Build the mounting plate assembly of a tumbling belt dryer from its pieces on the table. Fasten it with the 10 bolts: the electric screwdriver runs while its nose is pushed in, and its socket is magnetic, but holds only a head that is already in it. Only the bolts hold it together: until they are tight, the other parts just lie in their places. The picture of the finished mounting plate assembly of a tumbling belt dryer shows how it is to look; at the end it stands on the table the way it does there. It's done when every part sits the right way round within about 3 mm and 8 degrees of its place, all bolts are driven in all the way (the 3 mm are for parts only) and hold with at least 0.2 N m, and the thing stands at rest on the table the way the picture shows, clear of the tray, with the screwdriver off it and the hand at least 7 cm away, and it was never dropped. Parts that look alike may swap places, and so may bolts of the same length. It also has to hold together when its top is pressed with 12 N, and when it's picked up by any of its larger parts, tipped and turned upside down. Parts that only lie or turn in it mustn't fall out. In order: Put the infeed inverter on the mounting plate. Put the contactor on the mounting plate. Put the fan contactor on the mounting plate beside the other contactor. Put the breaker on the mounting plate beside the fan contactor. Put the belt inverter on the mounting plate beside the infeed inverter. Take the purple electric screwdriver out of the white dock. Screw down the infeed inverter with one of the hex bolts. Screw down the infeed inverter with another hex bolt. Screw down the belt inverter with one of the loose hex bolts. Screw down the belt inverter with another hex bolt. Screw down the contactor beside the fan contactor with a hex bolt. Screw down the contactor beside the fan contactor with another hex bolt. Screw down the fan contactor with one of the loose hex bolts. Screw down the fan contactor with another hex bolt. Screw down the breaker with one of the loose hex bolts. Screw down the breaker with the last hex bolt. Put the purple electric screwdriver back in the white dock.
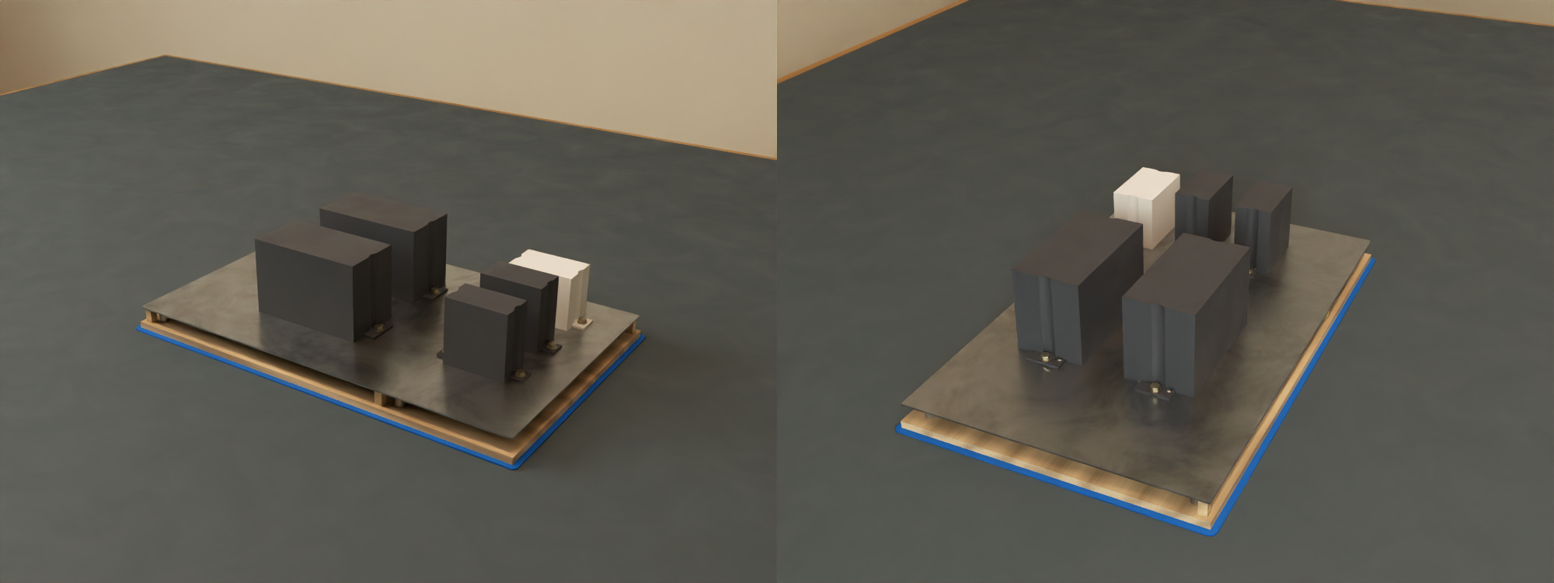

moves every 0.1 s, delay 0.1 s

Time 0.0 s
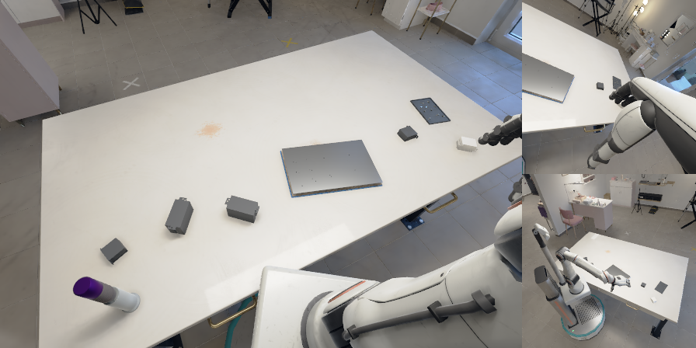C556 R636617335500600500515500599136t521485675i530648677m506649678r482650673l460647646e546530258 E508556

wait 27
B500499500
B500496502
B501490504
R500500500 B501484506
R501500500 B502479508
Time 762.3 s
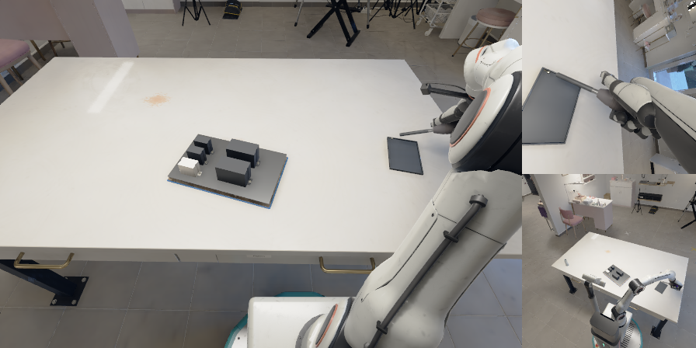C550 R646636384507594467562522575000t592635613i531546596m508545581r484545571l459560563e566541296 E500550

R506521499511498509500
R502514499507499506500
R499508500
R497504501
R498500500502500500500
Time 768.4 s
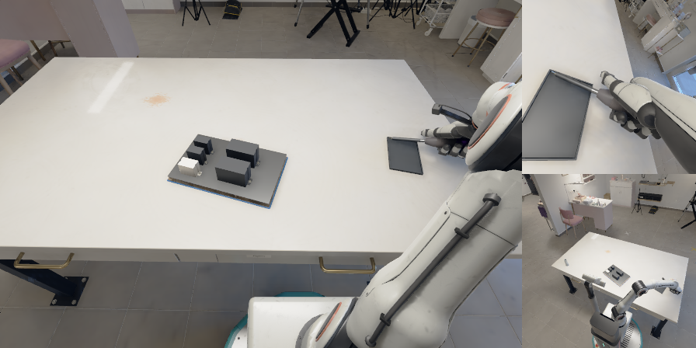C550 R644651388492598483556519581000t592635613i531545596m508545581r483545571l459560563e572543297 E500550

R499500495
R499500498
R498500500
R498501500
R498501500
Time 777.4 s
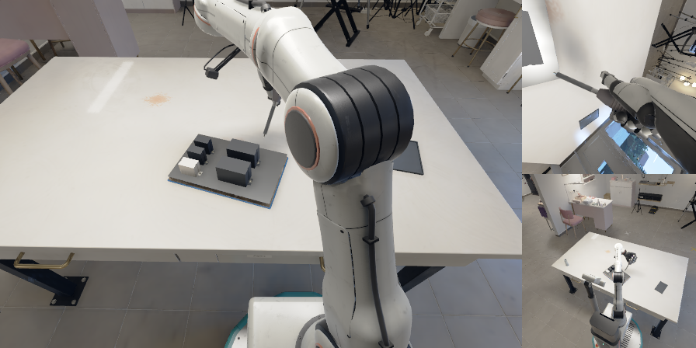C550 R531593397580544461515549586000t592636613i531545596m508545581r484545571l459560563e522542302 E500550

R447492489505495492500
R447493488506495493500
R447495486507495493500
R448495485508495494500
R448497483508495495500
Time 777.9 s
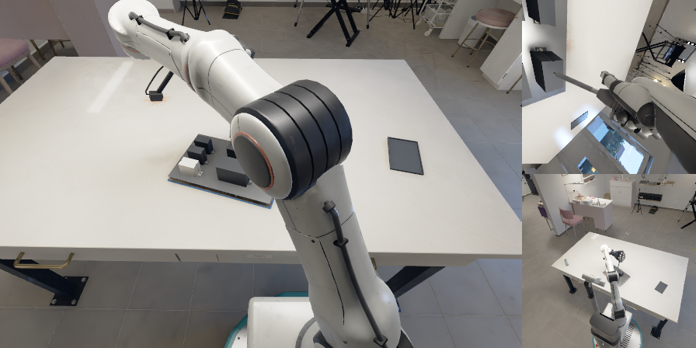C550 R501589392590535474513536592000t592636613i531545596m508545581r484545571l459560563e509546300 E500550

R448498481509495495500
R448500480510495496500
R448501480510495497500
R451503481510494498500
R456506481510494500500
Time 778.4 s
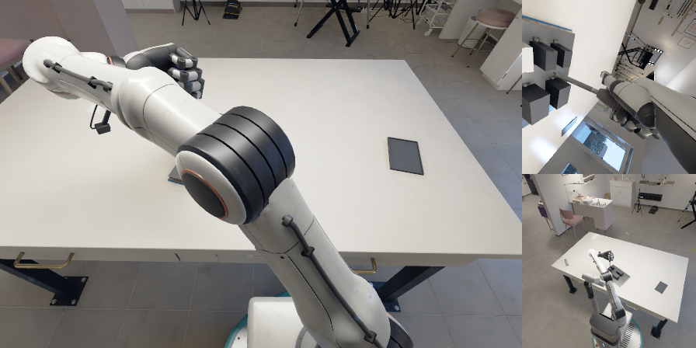C550 R470588382595529492504516599000t592635613i531545596m508545580r484545571l459560563e493553295 E500550

R469514483509496501500
R485521488506498501500
R499523493502499500500
R505520496
R506516498
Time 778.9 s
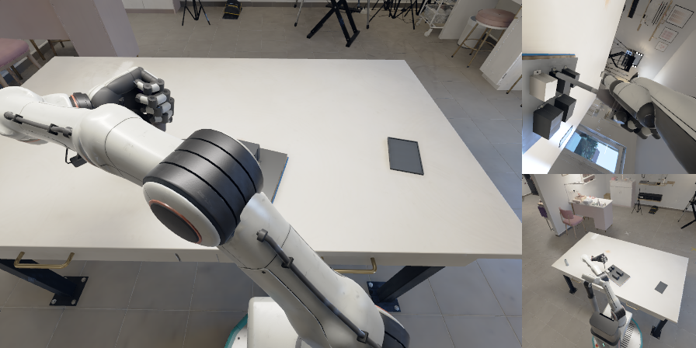C550 R458597376596529501498505600000t592635613i531545596m508545580r484545571l459560563e489555292 E500550

R505513499
R504508499
R502505498
R501501499
R501499499500500502500
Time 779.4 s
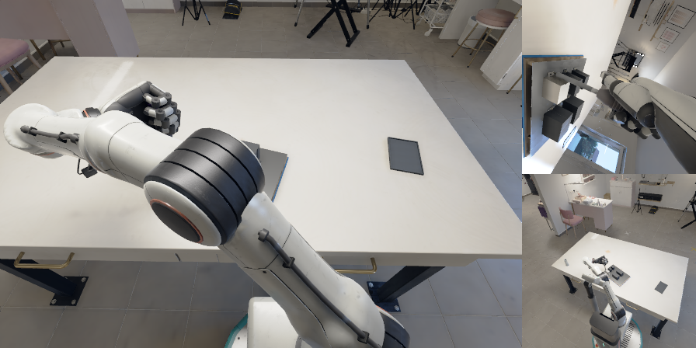C550 R460604376596529501498505600000t592635613i531545596m508545580r484545571l459560563e489555292 E500550

hold
hold
hold
hold
hold
hold
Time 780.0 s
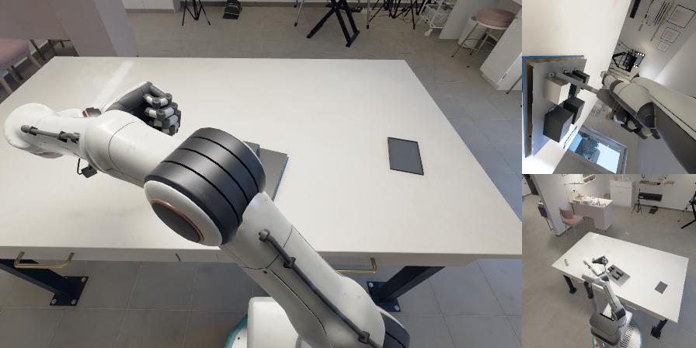C550 R460604375596530501498505600000t592635613i531545596m508545580r484545571l459560563e489554292 E500550

hold
hold
hold
hold
hold
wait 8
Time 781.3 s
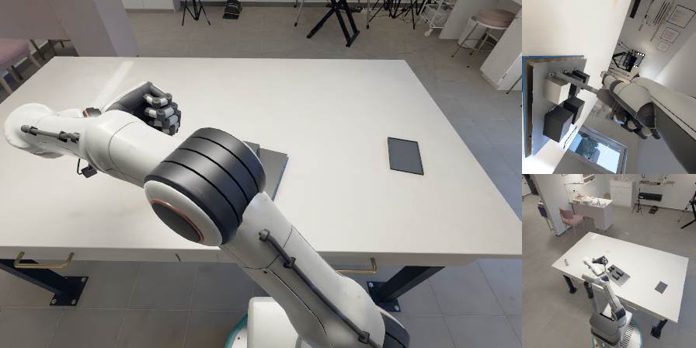C550 R460604375596530501498505600000t592635613i531545596m508545580r484545571l459560563e489554292 E500550

hold
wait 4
R503499499
R504499498
R505499498
R505500498
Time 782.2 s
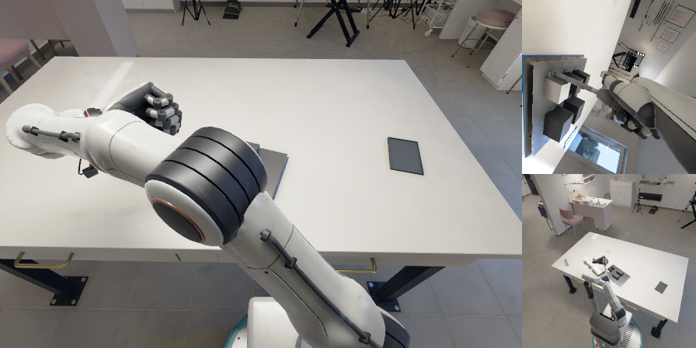C550 R461604375596530501498505600000t592635613i531545596m508545580r484545571l459560563e490554292 E500550

hold
R502500499
R501500499
R501500499
R501500499
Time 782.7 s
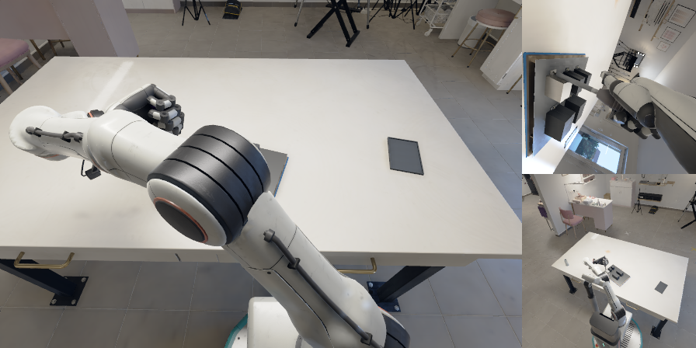C550 R462605375596530501498505600000t592635613i531545596m508545580r484545571l459560563e490553292 E500550

hold
R501500500
R501498499
R501498499
hold
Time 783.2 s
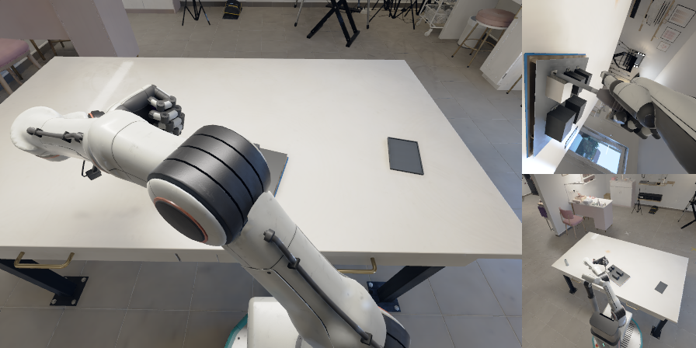C550 R462606375595530501498505600000t592635613i531545596m508545580r484545571l459560563e490553292 E500550

hold
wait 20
R501499500
R502499501
R502500501
hold
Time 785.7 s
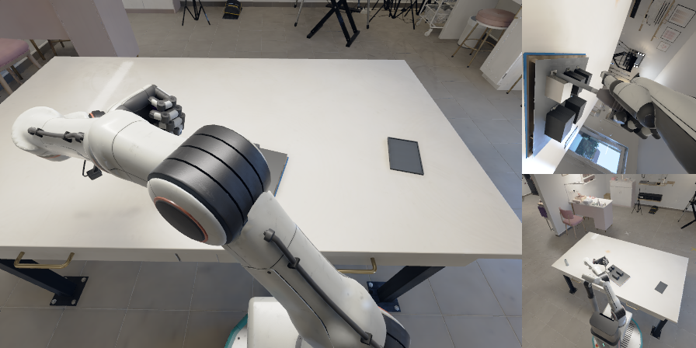C550 R463606375595530501498505600000t592635613i531545596m508545580r484545571l459560563e490553292 E500550

R500499500
R499499499
hold
R499499498
R500499497
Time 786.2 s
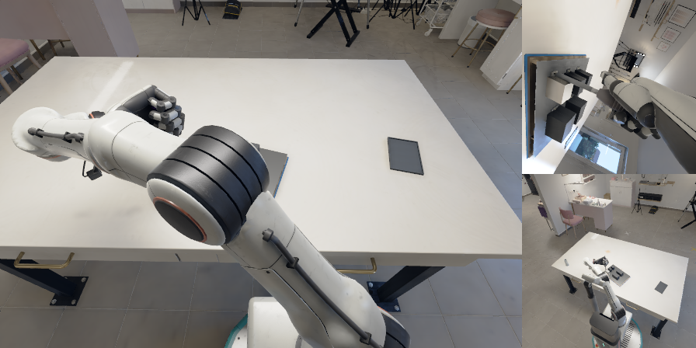C550 R462606375596530501498505600000t592635613i531546596m508545580r484545570l459560563e490553292 E500550

R501500497
R502500498
R502499499
R503499499
R503499500
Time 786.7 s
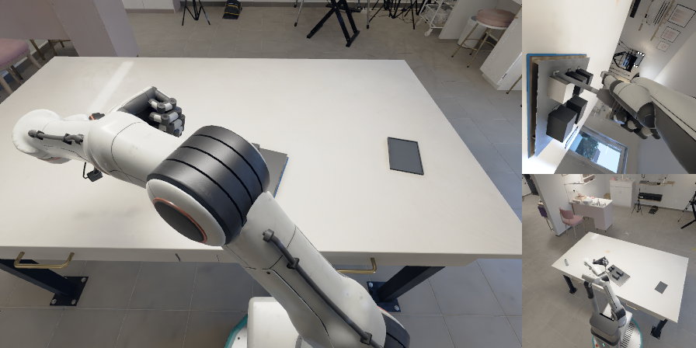C550 R463607375595530501498505600000t592636613i531546596m508545580r484545570l459560563e490553292 E500550

R501499501
R501499501
R500499500
R500499499
hold
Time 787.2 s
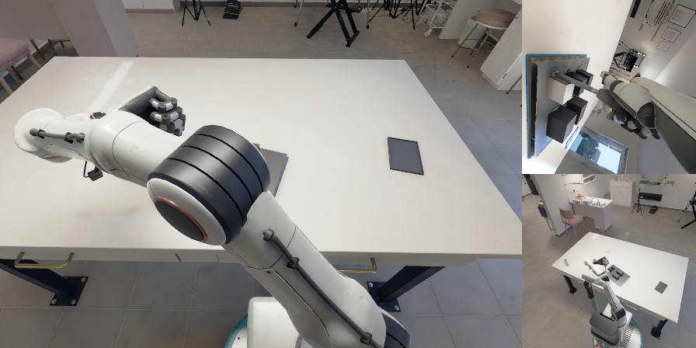C550 R462607375595530501498505600000t592635613i531546596m508545580r484545570l459560563e490553292 E500550

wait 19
R501500499
R501501498
R502501498
R502501498
hold
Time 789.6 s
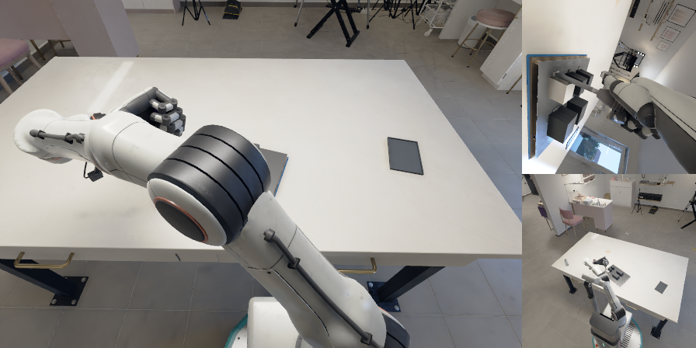C550 R463607375595531501498504600000t592636613i531546596m508545580r484545570l459560563e490553292 E500550

R502502499
hold
R502501499
hold
R502502499
hold
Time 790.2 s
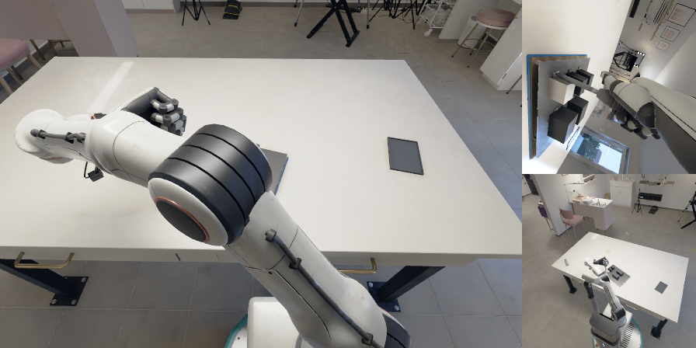C550 R463608375595531501498504600000t592636613i531546596m508545580r484545570l459560563e491553292 E500550

hold
hold
hold
R501502499
hold
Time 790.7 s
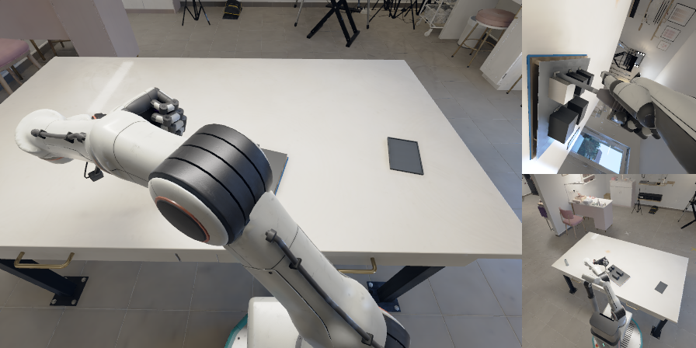C550 R463608375595531501498504600000t592636613i531546596m508545580r484545570l459560563e491553292 E500550

hold
hold
hold
R502502499
hold
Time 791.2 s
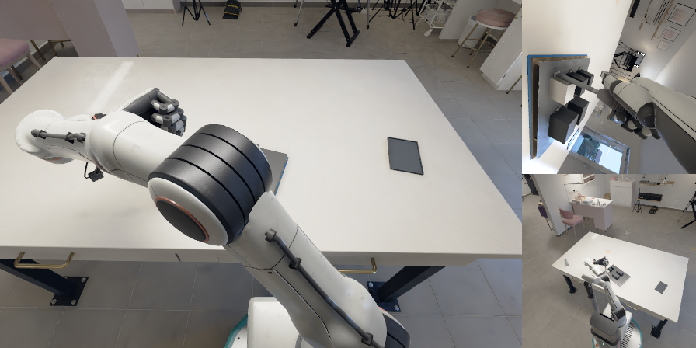C550 R463608375595531501498504600000t592636613i531546596m508545580r484545570l459560563e491553292 E500550

hold
R501502499
hold
hold
hold
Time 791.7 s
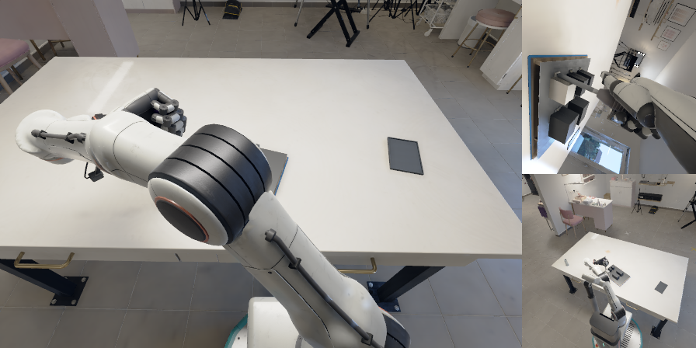C550 R463608375595531501498504600000t592636613i530546596m508545580r484545570l459560563e491553292 E500550

hold
R502502499
hold
hold
hold
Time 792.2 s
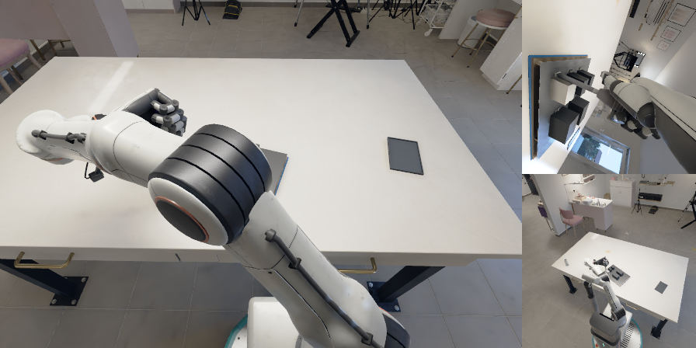C550 R463608375595531501498504600000t592636613i531546596m508545580r484545570l459560563e491553292 E500550

R501502499
hold
hold
R502502499
hold
